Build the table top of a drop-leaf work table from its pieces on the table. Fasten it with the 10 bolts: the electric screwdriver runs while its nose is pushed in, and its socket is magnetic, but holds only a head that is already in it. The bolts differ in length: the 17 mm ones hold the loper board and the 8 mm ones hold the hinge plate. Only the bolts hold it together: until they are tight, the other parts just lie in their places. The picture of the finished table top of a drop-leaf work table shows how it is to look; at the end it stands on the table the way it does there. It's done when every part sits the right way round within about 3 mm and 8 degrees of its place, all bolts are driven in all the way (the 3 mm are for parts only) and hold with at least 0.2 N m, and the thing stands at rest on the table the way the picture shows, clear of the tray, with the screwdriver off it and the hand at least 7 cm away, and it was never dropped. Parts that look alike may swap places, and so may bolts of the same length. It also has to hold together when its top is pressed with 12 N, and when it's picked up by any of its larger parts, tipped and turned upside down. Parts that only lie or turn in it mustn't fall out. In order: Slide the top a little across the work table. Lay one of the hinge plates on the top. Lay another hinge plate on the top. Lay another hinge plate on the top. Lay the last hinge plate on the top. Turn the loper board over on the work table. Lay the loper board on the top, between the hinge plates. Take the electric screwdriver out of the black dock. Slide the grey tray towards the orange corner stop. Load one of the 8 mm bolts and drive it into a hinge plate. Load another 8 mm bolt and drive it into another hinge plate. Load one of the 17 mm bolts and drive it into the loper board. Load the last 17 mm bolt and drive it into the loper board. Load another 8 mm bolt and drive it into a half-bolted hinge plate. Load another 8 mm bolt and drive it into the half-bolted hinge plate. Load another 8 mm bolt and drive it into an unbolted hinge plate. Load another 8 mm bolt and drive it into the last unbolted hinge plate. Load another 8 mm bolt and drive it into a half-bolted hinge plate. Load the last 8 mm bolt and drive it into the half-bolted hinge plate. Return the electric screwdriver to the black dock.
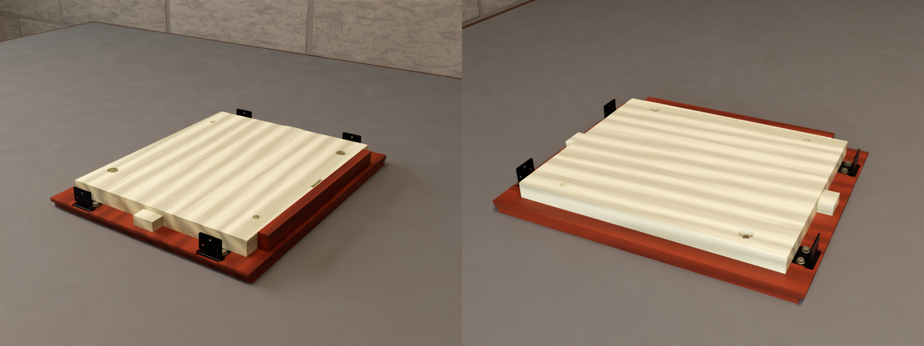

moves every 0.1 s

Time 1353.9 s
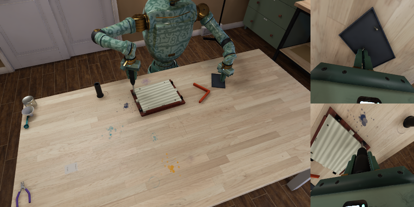C548 R462718499500600500402500521033e409672548 L620757534501600500446500584004e637722601

R500478501 L498499500
R500475501 L497499500
R500480500 L497500499
R500487500
L500501500
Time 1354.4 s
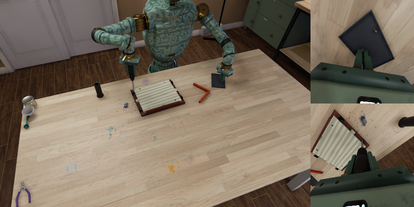C548 R462708499500600500402500521033e410670547 L619757533501600500446500584004e636722600

R500497501 L501502501
hold
hold
hold
L500501501500500500495
hold
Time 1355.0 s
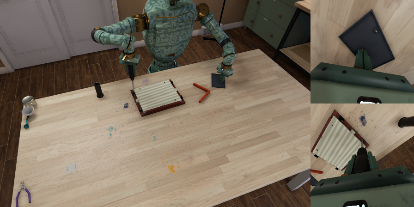C548 R462708499500600500402500521033e410669547 L619757533501600500446501584002e636722600

hold
hold
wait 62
L500500501
L500498501
L500495501
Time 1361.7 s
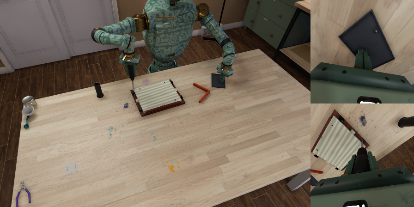C548 R462708499500600500402500521033e410669547 L619757533501600500446501584002e637722600

L498489500499498499500
L495485499497495497500
L488483496493489495500
L480485494489483492500e497500496
L474487492484480491500
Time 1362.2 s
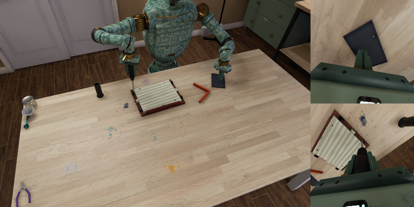C548 R462708499500600500402500521033e410669547 L614750532509599491434513574002e638719599

L471488491481479492500
L470488490478480495500
L469488490475482497500
L467488489473485500500
L467488489472488503500
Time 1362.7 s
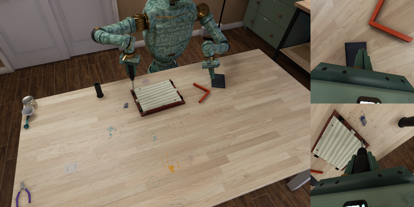C548 R462708499500600500402500521033e410669547 L597744525526587457416542534002e630725597

L467487489472491506500
L465487490472494509500
L464487490472498512500
L463488490472502515500
L463488490474505517500
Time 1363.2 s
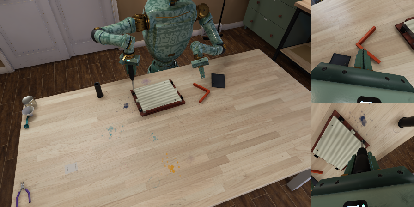C548 R462708499500600500402500521033e410669547 L578737519518560422406534505002e626732601

L463489492476508519500
L464489493479511520500
L466490494482513519500
L473493496487511515500
L483496498492508510500
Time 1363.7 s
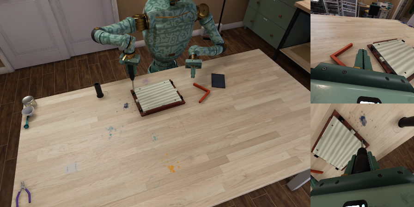C548 R462708499500600500402500521033e410669547 L560732516487530405401504514002e628732605

L492499499496505505500
L497500499498502502500
L500500500
hold
hold
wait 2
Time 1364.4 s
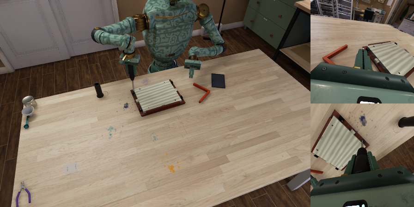C548 R462708499500600500402500521033e410669547 L558731515482525405402500519002e629732606

hold
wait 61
R503496501
R508493502
R518489504
R529484506
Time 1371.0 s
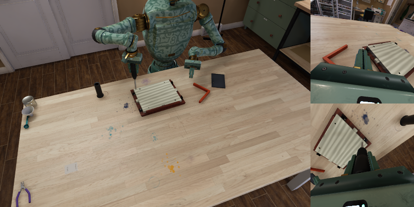C548 R468705500500600500402500521033e412668545 L558731515482525405402500518002e629732606

R538480507
R543479507
R545478508
R545478509501499499500
R544479509
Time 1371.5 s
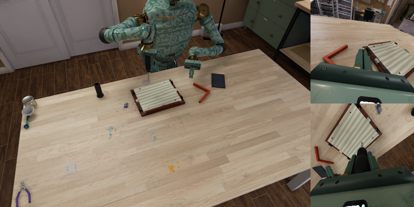C548 R491695504500600501402500520033e426663534 L558731515482525405402500518002e629732606

R544479508
R544479508
R544479508
R544478508
R544478508
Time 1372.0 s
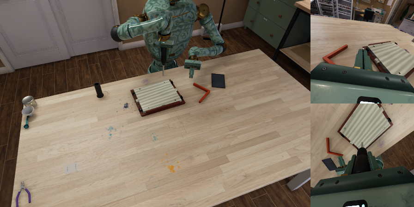C548 R514684508500600501402500520033e446655525 L558731515482525405402500518002e629732606

R544481508
R545485508
R546491508
R547497508
R548501508
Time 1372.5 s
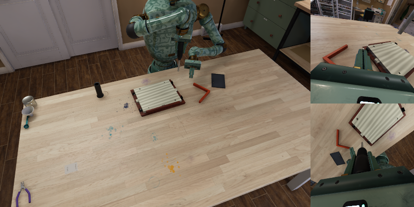C548 R539679512500600501402500520033e469649523 L558731515482526405402500518002e629732606

R548502508e546503502
R544503507
R538505506
R525506505
R513506504
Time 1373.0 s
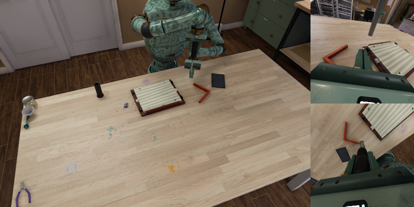C548 R559682515500600501402500520033e490650525 L558731515482525405402500518002e629733606

R504504501
hold
hold
hold
hold
hold
hold
hold
hold
R500499501
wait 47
R500500501
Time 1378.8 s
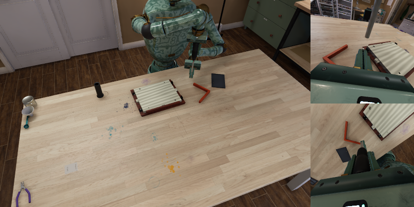C548 R559683515501600501402501520033e491651525 L558731515482525405402500519002e629733606

R500503501
R499507501
R499512500
R499514500
R500512501
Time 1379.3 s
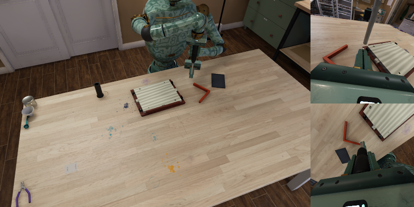C548 R559688515501600500402501520033e490655524 L558731515482526405402500519002e629733606

R500509502
R500505501
R500502501
R500501501
R500500501
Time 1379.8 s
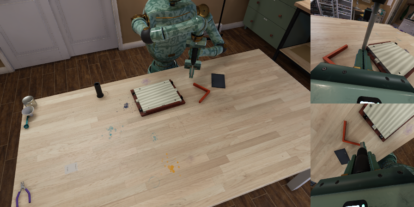C548 R559692515501600501402501520033e490657523 L558731515482526405402500518002e629733606

R500500500
hold
R500498501
R500498502500498500500
R499498502500493500500
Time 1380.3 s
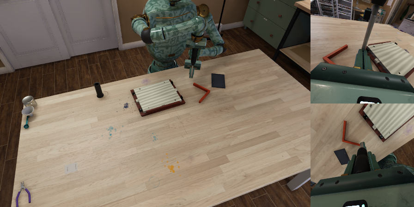C548 R559692515501600501402500519033e490657523 L558731515482525405402500518002e629733606

R498499501500495499500
R499499501500507500500
R500499501500513500500
R501499501500504500500
R500499501501495500500
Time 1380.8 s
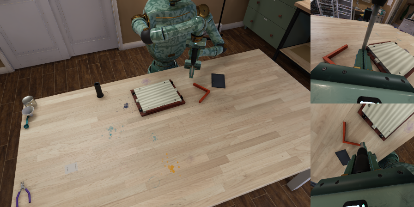C548 R559693515501600500403501524033e489658523 L558731515482526405402500518002e629733606

R500498500
R500497501500498500500
hold
hold
hold
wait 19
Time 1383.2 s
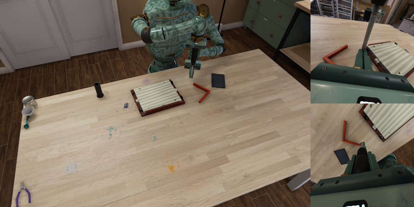C548 R559692515501600501402500519033e490657523 L558731515482525405402500518002e629733606

L500500500500500500515
L500500500500500500509
hold
hold
hold
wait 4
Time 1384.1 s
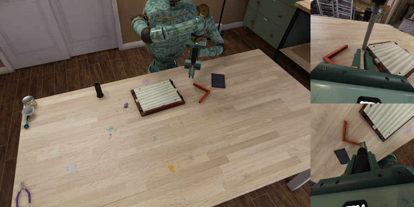C548 R559692515501600501402501519033e490657523 L558731515482525405402500518011e629733606

hold
hold
hold
hold
hold
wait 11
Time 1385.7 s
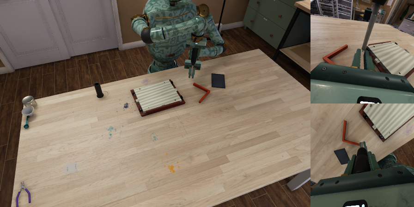C548 R559692515501600501402501519033e490657523 L558731515482525405402500518011e629733606

hold
hold
hold
hold
hold
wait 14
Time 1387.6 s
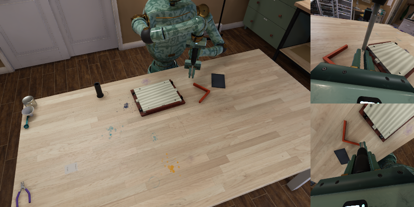C548 R559692515501600501402501519033e490657523 L558731515482525405402500518011e629733606

hold
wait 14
R499497501 L500498503
R499495501 L501497506
R500491501 L502497510
R500487501 L502496513
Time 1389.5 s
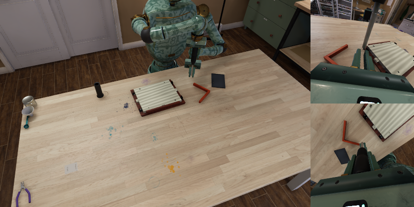C548 R559691515501600501402501520033e490656523 L558731517482525405402500519011e630733607

R497485499 L503497512501500502500
R492485495 L503499507503499506500
R483488489500501500500 L504501502507498511500
R472493482 L506502501512497518500
R464498478 L508503501516495523500
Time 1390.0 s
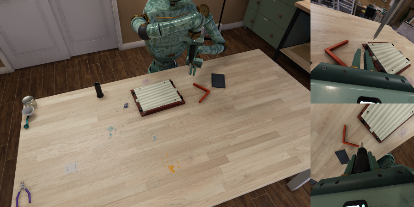C548 R552685510501600501402501520033e484652523 L561731520480532407403482515011e631733610

R460502475e466506494 L510503501517493526500
R459505474 L510503502518492526500
R460508475 L510503502519490525500
R460510475 L510503502520488525500
R460511475 L510504502519486524500
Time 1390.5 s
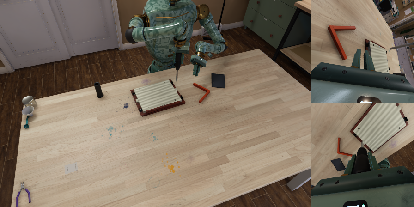C548 R531689497501600501402501520033e466655521 L567732521474551418422438486011e631733611

R460510475 L511505502519484522500
R460510475 L511504502519483521500
R460510475 L511504502519482520500
R460510475 L511504502519481519500
R460509475 L512503502519479518500
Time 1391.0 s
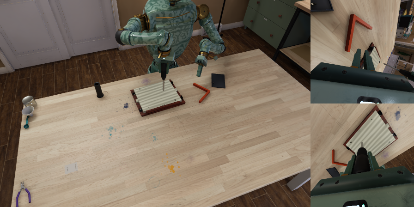C548 R510695483501600501402501520033e451659523 L573735521475568431462428442011e628734608

R459509475 L512503502518477517500
R459509474 L511504502517476516500
R460509475 L511504502516475515500
R461509475 L512503503516474514500
R461510476 L511502503516473513500
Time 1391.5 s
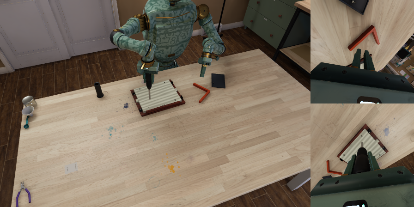C548 R488701469501600501402501520033e444661525 L580737522481581444514446417011e626733602

R466511479 L511503503515472513500e498493490
R475514485 L511503503514472512500
R486514491 L512503503513471511500
R494512497 L511503502512470510500
R499507500 L511503502512469509500
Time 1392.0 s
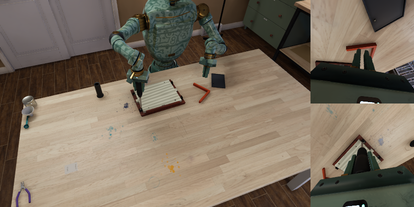C548 R476709461501600501402500520033e442664525 L586740524488590458566476429011e627728597

R501502501 L511502503512470508500e505489491
L511502503510469508500
L510502502509468508500
R500498501 L510503502509468507500
L510502503509468506500
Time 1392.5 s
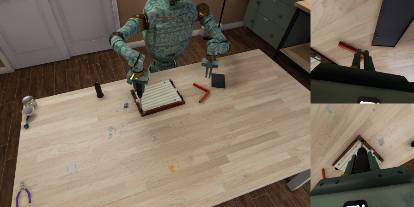C548 R476710461501600501402500520033e442665525 L592742525495595471597497475011e631721593

L510502503508468506500e507487494
L510502502507467506500
L510502502507467505500
L510501502506467504500e507487495
L509502502506467504500
